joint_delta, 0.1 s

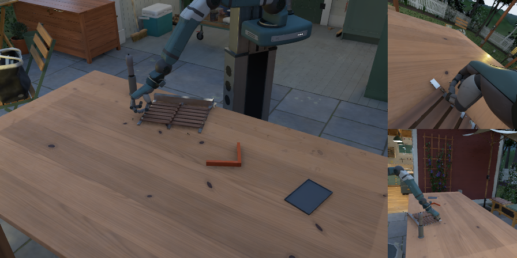R joints 89 74 71 -7 26, 104 -705 28, 27 -12 -96, -34 -94 2, 0, tips 17 40 106, 19 52 108, 6 43 69. Torso joints 711. Base. Camera 1489 -1066 880, -76 34 -55, 42 91 -1

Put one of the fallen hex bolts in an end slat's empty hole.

R508494512494499501t500501499i500499500m500500500 B500500500
